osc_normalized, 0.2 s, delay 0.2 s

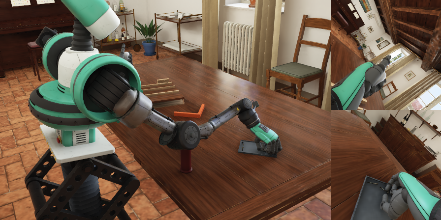R 648 -281 -1, 3 -5 -100, 42 -91 6, 2, tips 18 34 106, 18 59 108, 6 43 75, -10 41 66, -22 39 60. L 485 545 264, 96 -17 24, -14 -98 -11, 0, tips 69 -94 79, 21 -35 77, 5 -29 66, -11 -27 62, -26 -32 68. Base. Camera -230 -1033 706, 44 79 -41, 86 -50 -4

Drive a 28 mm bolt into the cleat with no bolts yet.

[-0.005, 0.015, -0.009, 0.003, -0.003, -0.085, 0.95, 0.000, 0.000, 0.000, 0.000, 0.000, 0.000, 0.000, 0.000, 0.000, 0.000, 0.000, 0.000, 0.000, 0.000, 0.000, 0.000, 0.000, 0.000, 0.000, 0.000, 0.000, 1.00, 0.000, 0.000, 0.000, 0.000, 0.000, 0.000, 0.000, 0.000, 0.000, 0.000, 0.000, 0.000, 0.000, 0.000, 0.000, 0.000, 0.000, 0.000]
